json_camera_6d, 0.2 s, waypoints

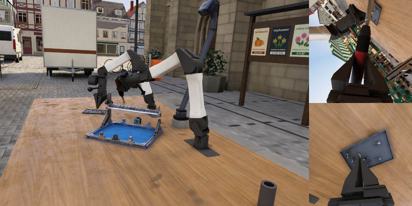R -381 26 1524, -10 99 5, -97 -11 23, 2. L -204 -91 1332, -83 8 55, -31 76 -57, 31. Camera 408, 5 -98 -21
{"right": {"position": [-0.381, 0.026, 1.524], "rotation": [-0.237, 0.028, -0.971, -0.967, -0.107, 0.233], "gripper": 0.002}, "left": {"position": [-0.204, -0.091, 1.332], "rotation": [0.465, 0.644, 0.607, -0.309, 0.761, -0.571], "gripper": 0.031}}

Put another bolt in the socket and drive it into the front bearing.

{"right": {"position": [-0.393, 0.029, 1.521], "rotation": [0.149, 0.063, -0.987, -0.988, -0.020, -0.151], "gripper": 0.000}, "left": {"position": [-0.204, -0.092, 1.331], "rotation": [0.464, 0.647, 0.606, -0.310, 0.759, -0.573], "gripper": 0.021}}
